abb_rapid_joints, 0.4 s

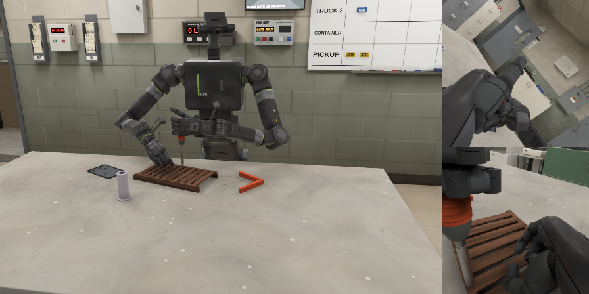R joints 30 41 -36 104 69 -45 15, 486 -100 50, -5 58 -82, 90 38 21, 6, tips 17 32 106, 18 62 108, 6 44 74, -10 40 66, -21 39 60. L joints 35 20 -48 105 104 -26 27, 395 -125 229, -42 -90 8, -90 41 -11, 0, tips 68 -94 80, 22 -41 72, 5 -34 64, -11 -32 63, -28 -42 72. Torso joints 249. Base. Camera 1930 341 618, -94 -15 -31, -16 99 -1
T_ROB_R: MoveAbsJ [30.1,40.8,-35.9,103.8,68.8,-44.6,14.5], vmax, fine, tool0;
T_ROB_R: g_MoveTo 5.9;
T_ROB_R: Set_thumb [17.4,31.9,106.2];
T_ROB_R: Set_index [18.2,62.0,108.1];
T_ROB_R: Set_middle [6.1,43.6,74.3];
T_ROB_R: Set_ring [-9.6,39.8,65.6];
T_ROB_R: Set_little [-20.9,38.8,59.6];
T_ROB_L: MoveAbsJ [34.8,19.8,-48.1,105.3,103.8,-25.9,26.5], vmax, fine, tool0;
T_ROB_L: g_MoveTo 0.0;
T_ROB_L: Set_thumb [67.7,-94.1,79.7];
T_ROB_L: Set_index [21.7,-40.7,72.1];
T_ROB_L: Set_middle [5.2,-34.3,64.3];
T_ROB_L: Set_ring [-11.1,-32.5,62.6];
T_ROB_L: Set_little [-28.4,-42.4,72.3];
Set_torso [249.5];
Set_base [0.0,0.0,0.0];

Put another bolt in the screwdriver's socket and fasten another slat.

T_ROB_R: g_MoveTo 5.8;
T_ROB_R: Set_thumb [18.1,31.9,107.1];
T_ROB_R: Set_index [18.0,61.2,108.0];
T_ROB_R: Set_middle [6.1,43.6,74.1];
T_ROB_R: Set_ring [-9.6,40.2,65.0];
T_ROB_R: Set_little [-21.2,39.4,59.0];
T_ROB_L: MoveAbsJ [34.5,20.0,-48.0,105.4,103.9,-26.1,26.2], vmax, fine, tool0;
T_ROB_L: Set_thumb [64.8,-95.3,80.1];
T_ROB_L: Set_index [22.7,-42.5,68.1];
T_ROB_L: Set_middle [5.6,-37.4,60.2];
T_ROB_L: Set_ring [-11.2,-34.3,59.2];
T_ROB_L: Set_little [-28.5,-42.5,70.7];
Set_base [0.0,0.2,0.0];
